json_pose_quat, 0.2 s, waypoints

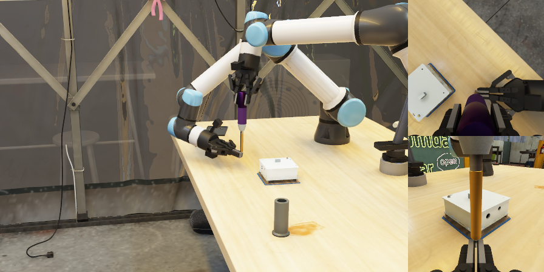R 546 -136 62, -69 70 -20, 71 70 0, 2. L 529 -118 267, 22 21 -95, 71 -70 1, 32. Camera 979 1712 656, -16 -95 -27, -99 17 -1
{"right": {"position": [0.546, -0.136, 0.062], "rotation": [0.582, -0.298, -0.716, -0.244], "gripper": 0.002}, "left": {"position": [0.529, -0.118, 0.267], "rotation": [0.053, -0.912, -0.382, -0.142], "gripper": 0.032}}

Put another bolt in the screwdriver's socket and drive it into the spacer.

{"right": {"position": [0.546, -0.135, 0.063], "rotation": [0.585, -0.296, -0.714, -0.245], "gripper": 0.000}, "left": {"position": [0.529, -0.118, 0.271], "rotation": [0.051, -0.913, -0.382, -0.136], "gripper": 0.022}}
